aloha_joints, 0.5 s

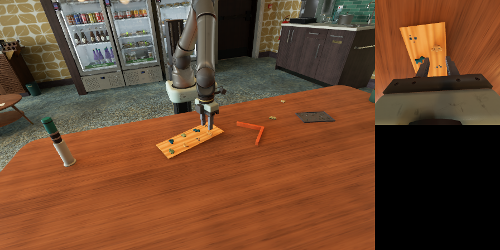R joints -21 36 -27 111 25 39 49, 521 3 66, 0 0 -100, 94 34 0, 41. Torso joints 473. Base. Camera 1218 -214 522, -84 15 -53, 22 97 -8
[-0.375, 0.634, -0.464, 1.936, 0.440, 0.673, 0.860, 0.37, 0.473, 0.000, 0.000, 0.000]

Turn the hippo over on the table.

[-0.444, 0.627, -0.440, 1.939, 0.418, 0.667, 0.874, 0.46, 0.473, 0.000, 0.000, 0.000]
